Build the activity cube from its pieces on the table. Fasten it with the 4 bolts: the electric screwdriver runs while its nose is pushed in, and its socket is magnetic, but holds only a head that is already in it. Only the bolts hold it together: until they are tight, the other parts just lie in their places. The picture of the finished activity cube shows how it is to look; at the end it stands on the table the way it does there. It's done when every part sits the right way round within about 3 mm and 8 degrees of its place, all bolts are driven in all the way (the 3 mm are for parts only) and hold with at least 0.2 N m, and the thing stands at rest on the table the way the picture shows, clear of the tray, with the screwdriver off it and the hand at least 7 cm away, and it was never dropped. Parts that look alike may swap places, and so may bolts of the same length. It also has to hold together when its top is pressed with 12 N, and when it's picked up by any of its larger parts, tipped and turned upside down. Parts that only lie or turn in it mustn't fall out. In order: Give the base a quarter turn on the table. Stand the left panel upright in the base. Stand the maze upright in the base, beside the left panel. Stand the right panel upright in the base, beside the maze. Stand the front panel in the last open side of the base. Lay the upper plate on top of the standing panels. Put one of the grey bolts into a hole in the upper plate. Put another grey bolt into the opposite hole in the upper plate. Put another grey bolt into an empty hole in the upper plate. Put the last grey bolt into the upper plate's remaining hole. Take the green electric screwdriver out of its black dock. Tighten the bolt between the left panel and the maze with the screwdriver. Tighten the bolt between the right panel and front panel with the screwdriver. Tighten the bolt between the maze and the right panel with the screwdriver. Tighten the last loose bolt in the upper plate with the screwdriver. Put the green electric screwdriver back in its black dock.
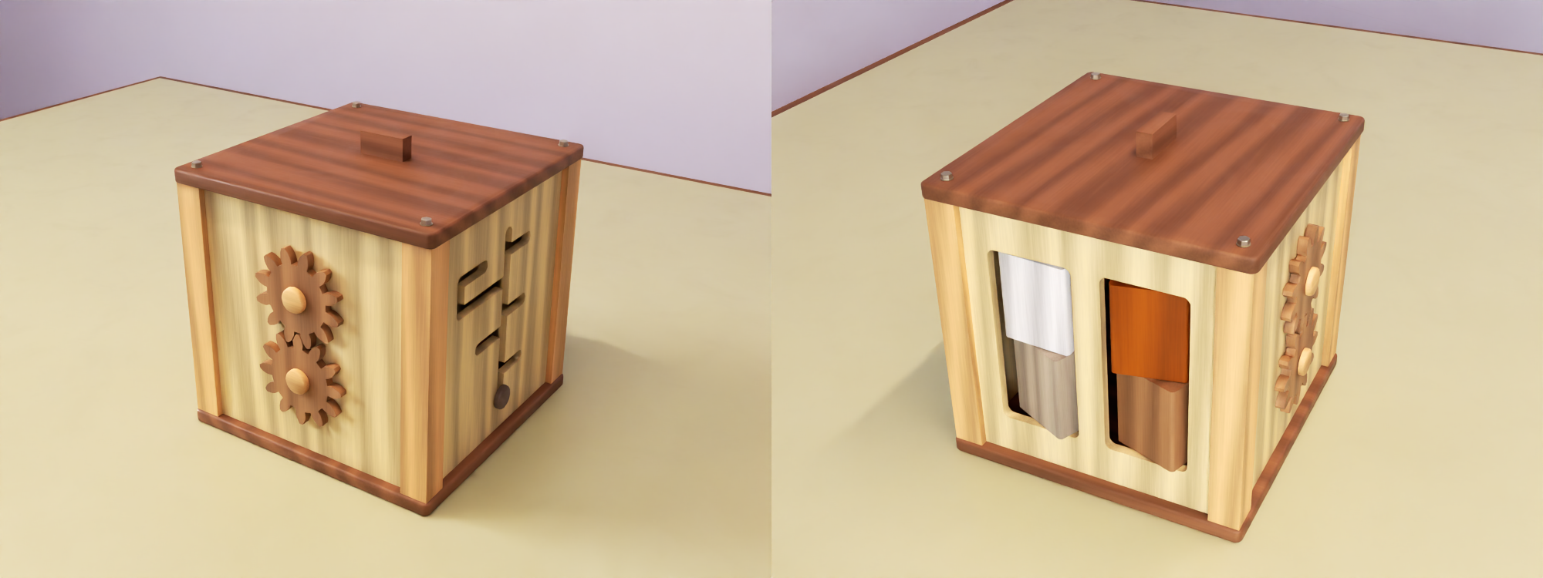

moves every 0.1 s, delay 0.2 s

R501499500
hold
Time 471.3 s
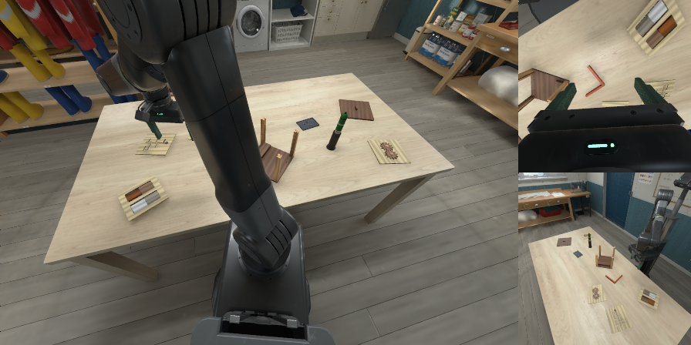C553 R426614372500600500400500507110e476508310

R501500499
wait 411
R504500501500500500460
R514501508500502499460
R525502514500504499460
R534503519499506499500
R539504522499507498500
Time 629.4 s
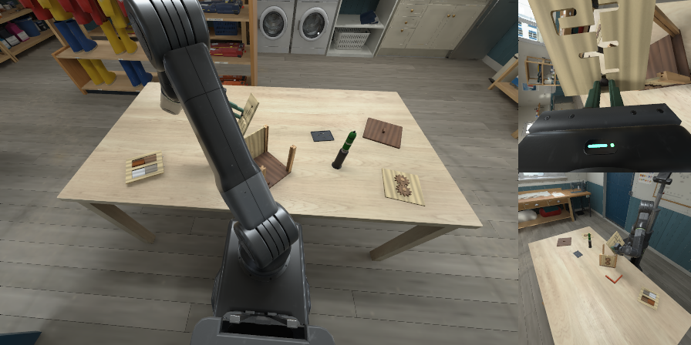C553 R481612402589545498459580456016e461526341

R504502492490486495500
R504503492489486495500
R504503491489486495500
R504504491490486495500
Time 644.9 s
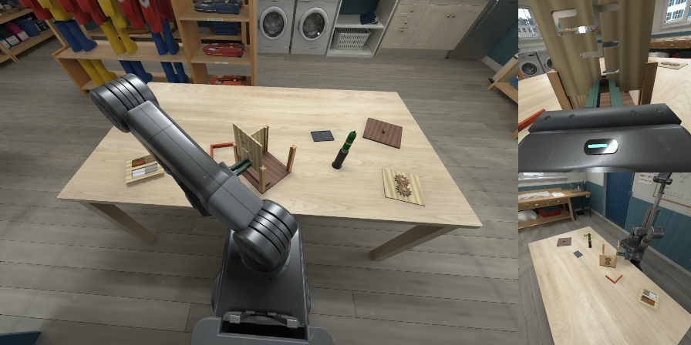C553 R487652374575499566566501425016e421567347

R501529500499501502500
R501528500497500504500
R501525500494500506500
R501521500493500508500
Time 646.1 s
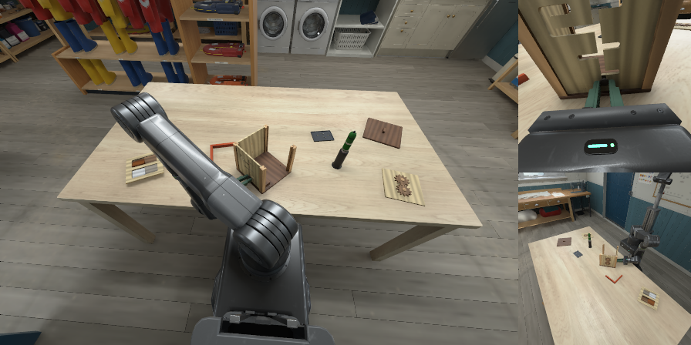C553 R487677374573523564565502424016e421577353

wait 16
R501500500500500500515
R502500500500500500509
hold
hold
hold
hold
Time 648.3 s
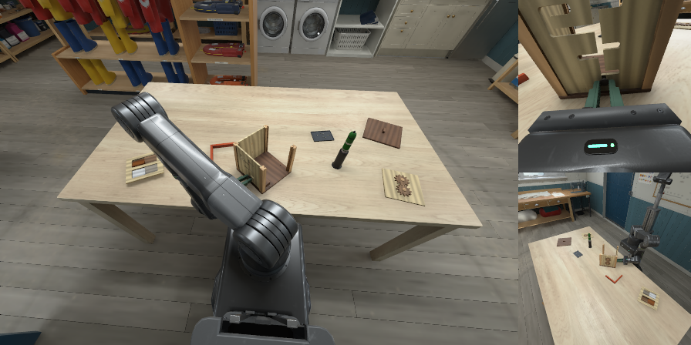C553 R487677374573524564565502424031e421577353

R501499500
hold
hold
hold
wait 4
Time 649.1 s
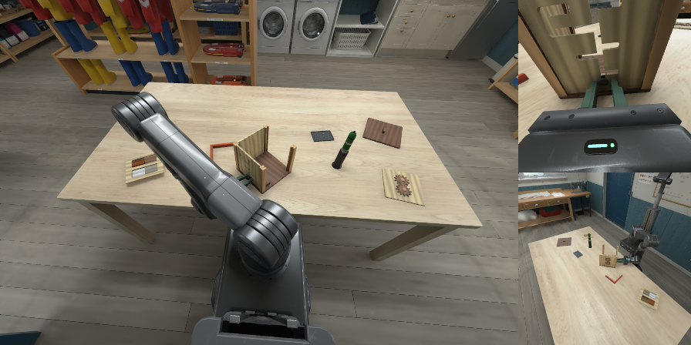C553 R487677374573524564565501424025e421577353

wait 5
R500499499
R497498497
R494495494499500502500
R492489492497500504500
R492483491495500505500
R492478492494500507500
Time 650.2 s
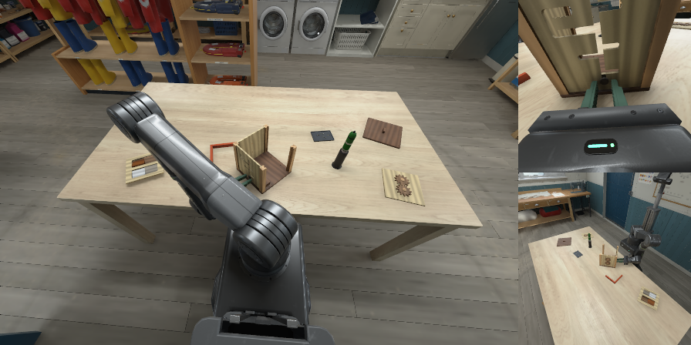C553 R485675372573526564565502424025e420572348

R493473493492500509500
R493471493491500511500
R494471493491500511500
R495474494492500509500
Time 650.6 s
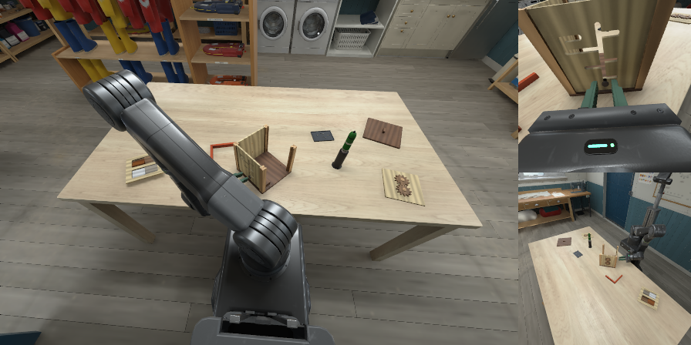C553 R480663369567544559565502424025e429548339

R496480495494500507500
R498489497
hold
R501500500500500500500
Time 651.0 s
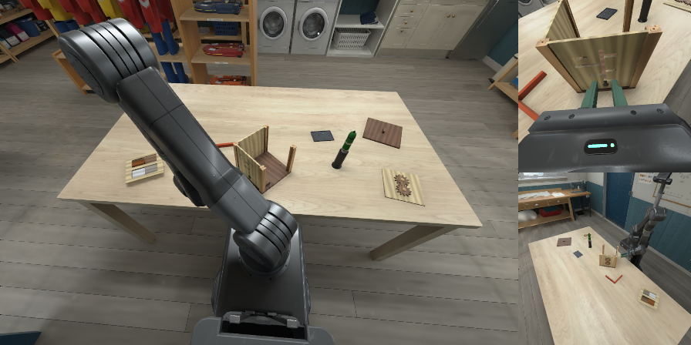C553 R478655367562556555566502425025e441532331

hold
hold
hold
hold
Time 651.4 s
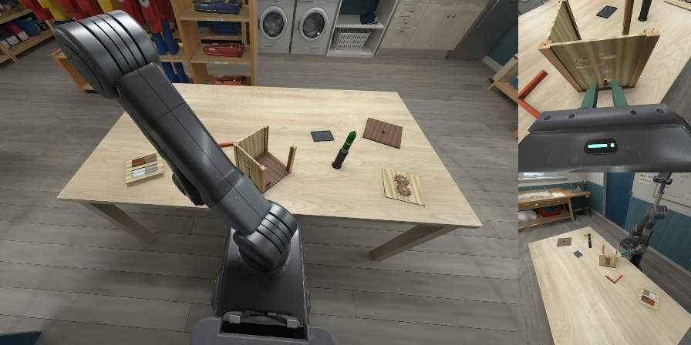C553 R478655367562556555566502424025e441532331

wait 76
R501493500502501501540
R501480500506503501540
R502470500509505502540
R504464501511507504540
R506462502513509505540
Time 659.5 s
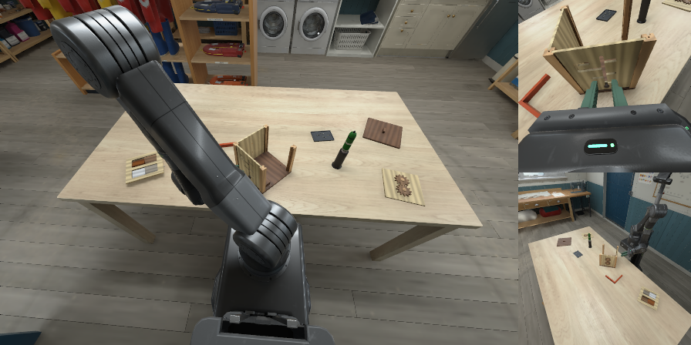C553 R478647367563553557562509422025e445526325

R508464503513510505530
R510467504513511505500
R513470505513512506500
R515474507512513506500
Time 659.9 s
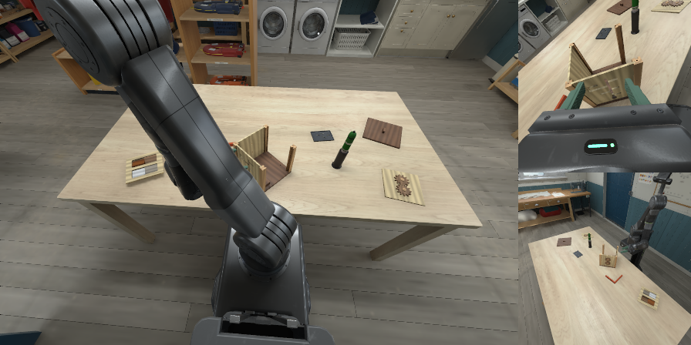C553 R481633368567548557551526418076e458516317

R516477508511514506500
R516480509511514506500
R517482509511513506500
R518484510511514506500
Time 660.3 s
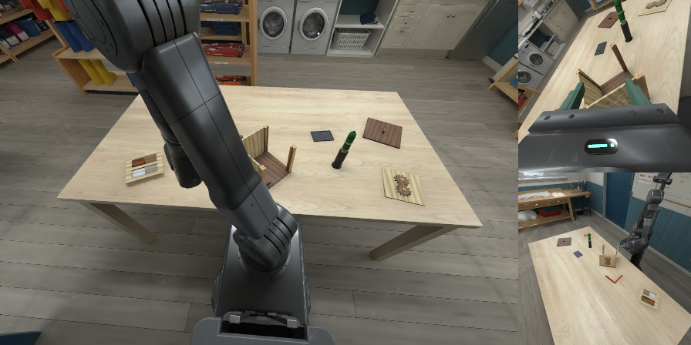C553 R487622371574545550530545416076e468512315

R519485511511514506500
R520486512511514505500
R521487512511514505500
R522489512511514505500
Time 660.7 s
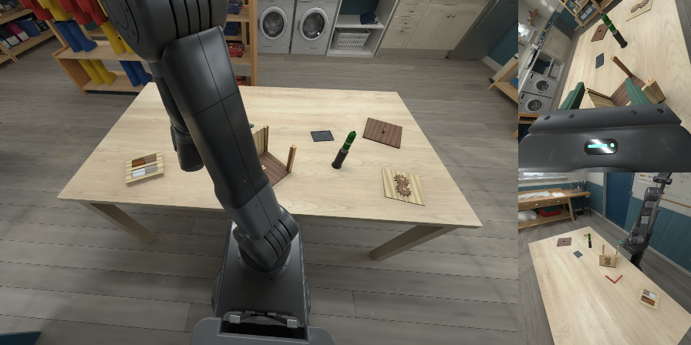C553 R495615376579545541507561421076e475510316

R523490511511514505500
R524490511511515505500
R524490511511515504500
R525491511510514503500
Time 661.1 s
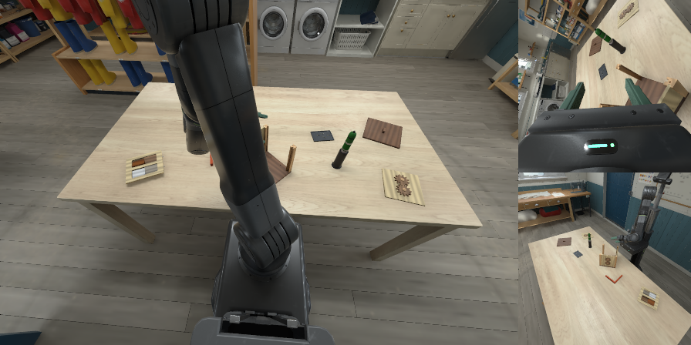C553 R506609382584546529482574435076e481509318

R527492510510514503500
R529493509511515503500
R529494508511515503500
R530494508511514503500
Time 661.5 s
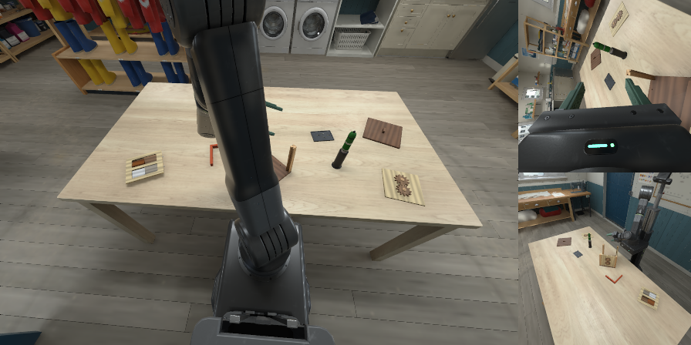C553 R518606387587547516465582454076e485509322

R531495508511514502500
R532496507510515502500
R532496505510515502500
R532496504511515501500
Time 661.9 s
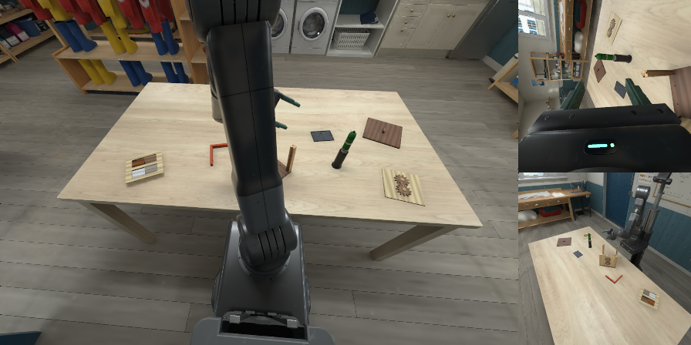C553 R530604390587548506455585475076e490510326

R533497503511515501500
R534498502511515501500
R534499500511515501500
R533500499510515501500
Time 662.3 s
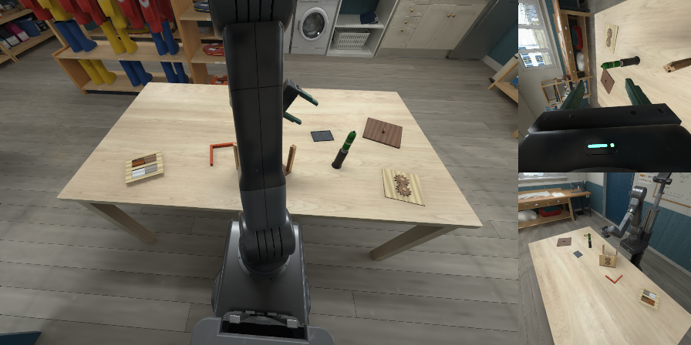C553 R545603392586551493449586500076e496512330

R534501498510514500500
R535501498510514500500
R535502496510515500500
R534503495510515500500
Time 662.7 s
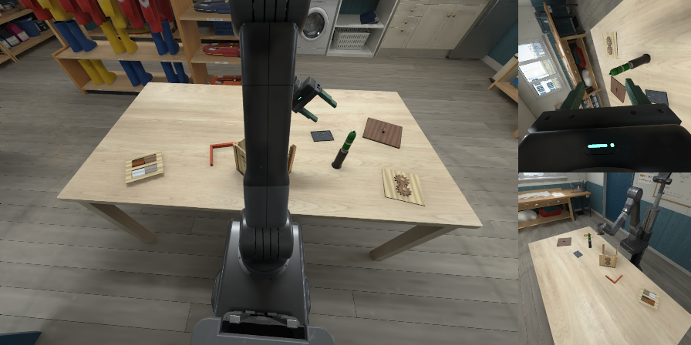C553 R562603392582554480452583528076e503513335

R533503494510515500500
R533503493510515499500
R534504492510515499500
R533505490510515499500
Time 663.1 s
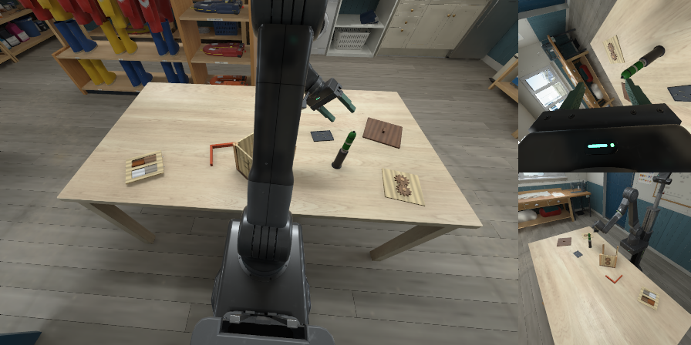C553 R577605390576558470462577551076e510516339

R533506489510515499500
R532507489510515499500
R531508488510516499500
R531509487510516499500
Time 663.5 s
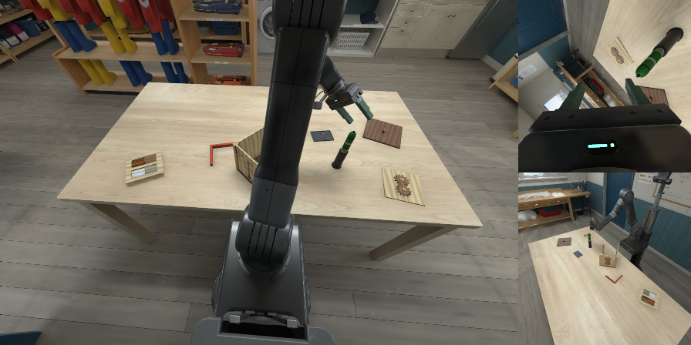C553 R591608386569562463475569568076e519519342

R530510487510515499500
R530510487510515499500
R529510486510515499500
R528511486509515499500
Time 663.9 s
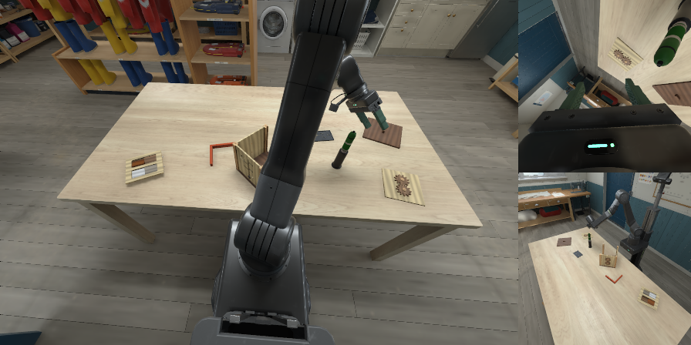C553 R605612381560567457494557582076e528522344

R526512485509516498500
R525513485510516498500
R525513485510515499500
R524513485509515499500
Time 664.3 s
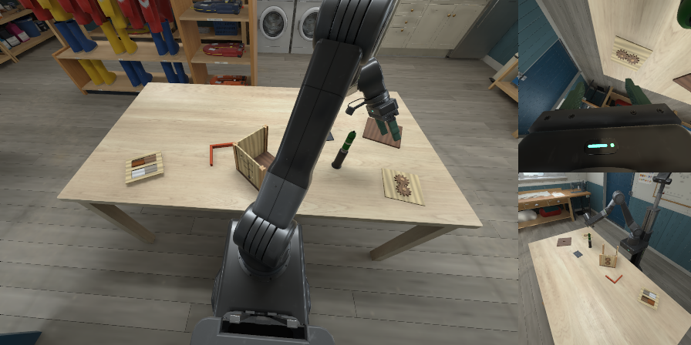C553 R617618375550573453516545588076e538527345

R522515485509516499500
R521516485510516499500
R521516485510515499500
R520515486509515499500
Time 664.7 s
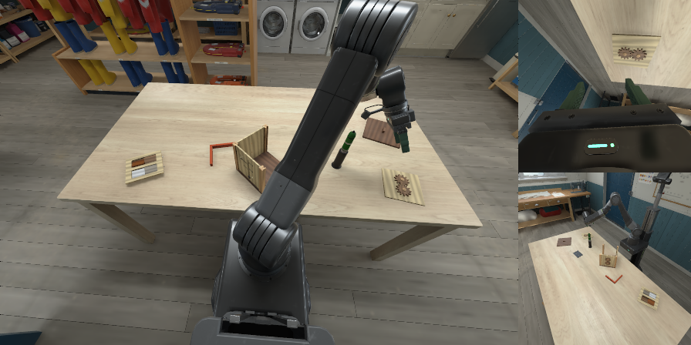C553 R628625368540579453538532587076e547531344

R518517487509516499500
R517517489510516499500
R516517489510516499500
R515517490509516499500
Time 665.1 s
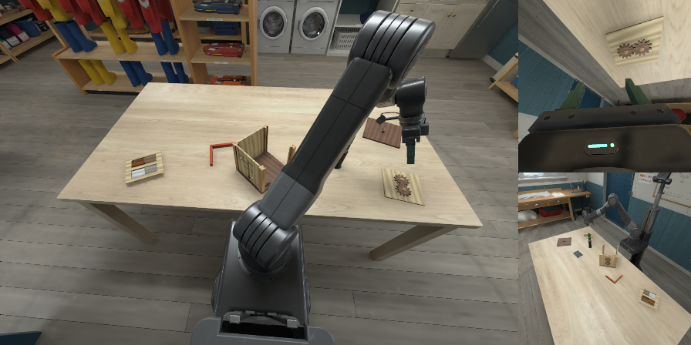C553 R638634362528586458562517577076e556536343

R515519491509516500500
R514519492510516500500
R513519493510515500500
R512519494510515500500
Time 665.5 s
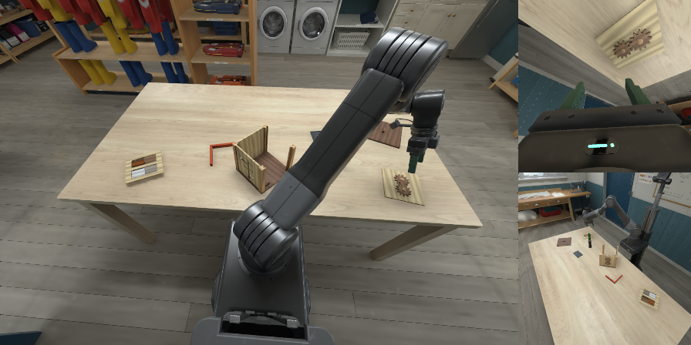C553 R645642359520591464577508563076e565542341

R512520496510516500500
R511520498510516500500
R510519498510516501500
R508519499510515501500
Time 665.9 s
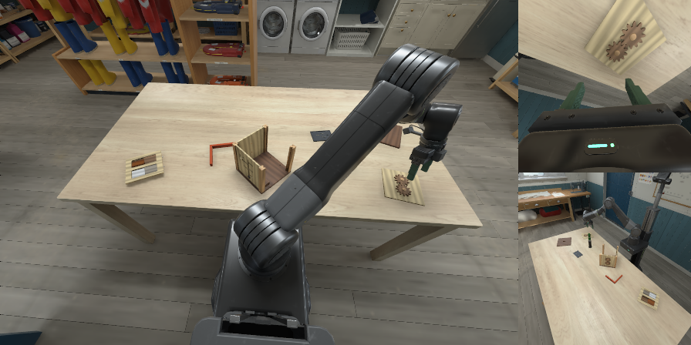C553 R651652357511596475592500540076e572548339

R508520501510515501500
R508519503510515502500
R507518504510515502500
R505516505509514502500
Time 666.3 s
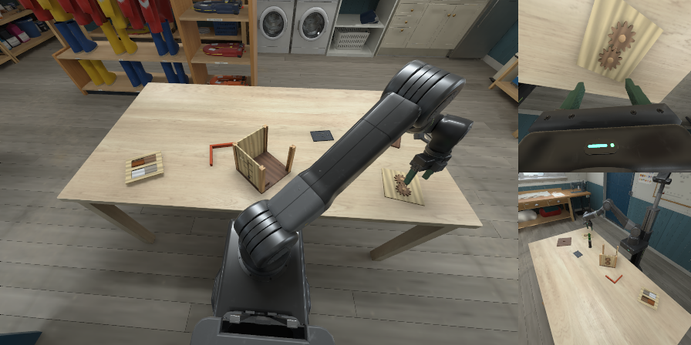C553 R655660358505599487598498520076e578555337

R504513505508511502500
R503508504506508501500
R501504502
R500500500501501500500
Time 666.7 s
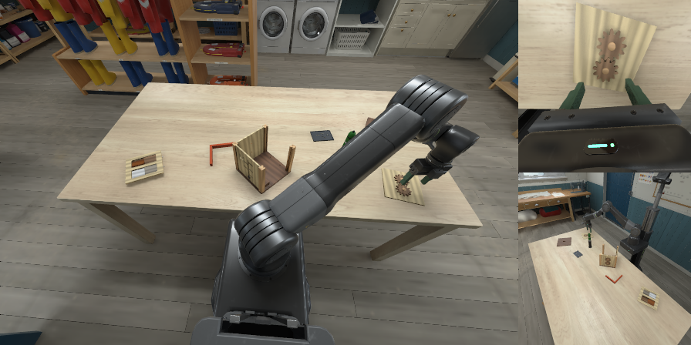C553 R658667360500600499600500500076e582559336

hold
hold
hold
hold
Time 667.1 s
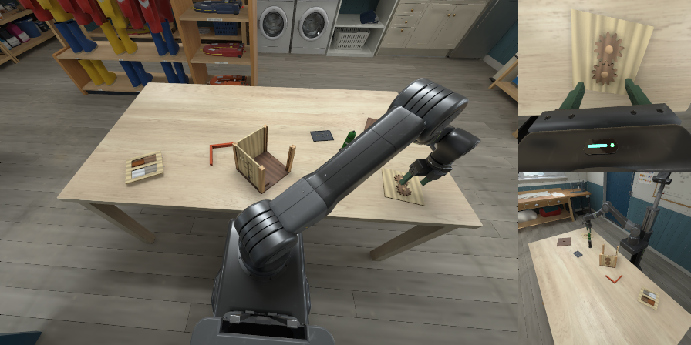C553 R658668360500600500600500498076e583560336

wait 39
R499502499
R499509499
R499516500
R499521500
R498522500
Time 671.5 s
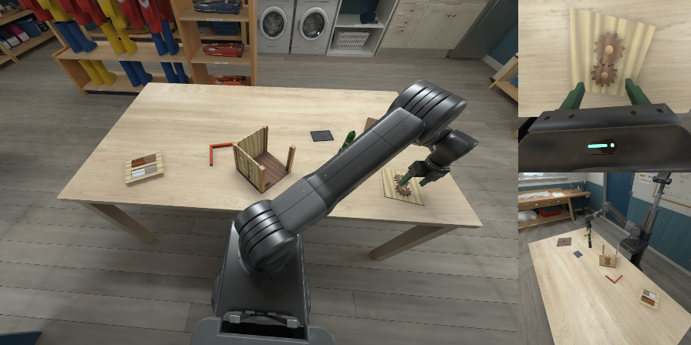C553 R658672360500600500600500498076e584562337

R499519499
R499516499
R500511499
R499506499
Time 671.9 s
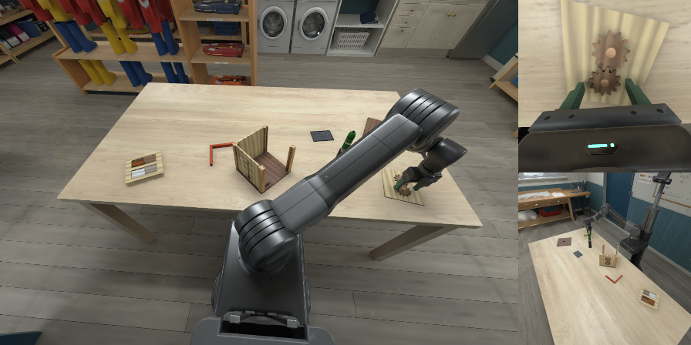C553 R658681360500600500600500498076e586568338

R499502499
hold
hold
hold
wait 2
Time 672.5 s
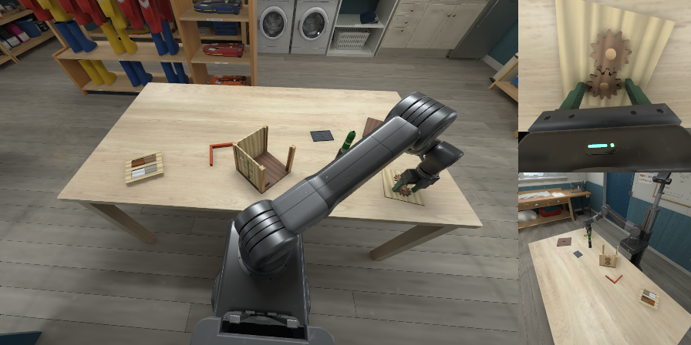C553 R658682360500600500600500498076e586569338

hold
hold
hold
R499500499500500500471
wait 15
R499500500
hold
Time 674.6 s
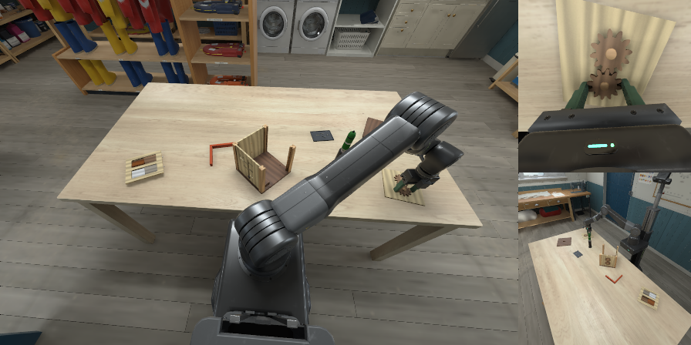C553 R658682360500600500600500498062e586569338

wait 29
R499497500
R498489499
R496480499501499500500
R491473497503498501500
R485470495504497502500
R476470494506495503500
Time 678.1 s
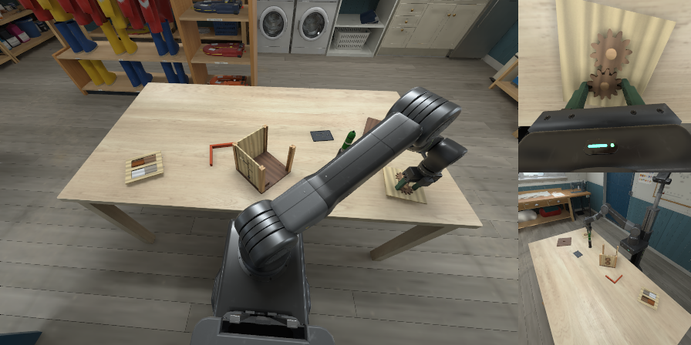C553 R656675360499600502600501499062e584562336

R468470493509494504500
R462470492510493505500
R458470493511493505500
R456471495511493504500
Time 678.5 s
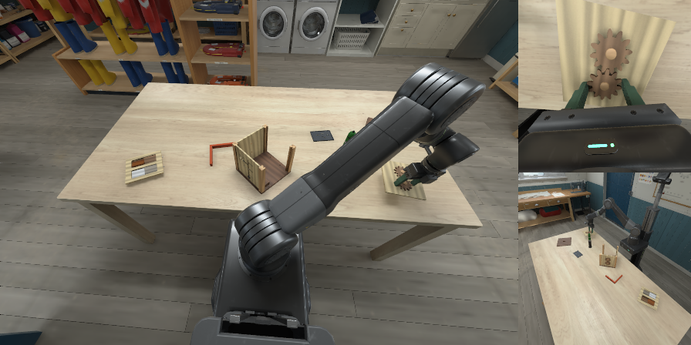C553 R643663357493599514599506509062e576546330

R456472497511493504500
R455474498512492504500
R453474499512492504500
R452475501512493503500
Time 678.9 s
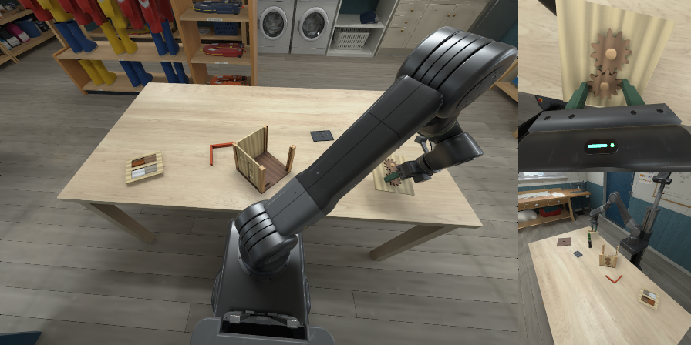C553 R621649356485594531597508523062e565532322

R452476502512493502500
R452477503512493502500
R452479504512493502500
R452481506513492502500
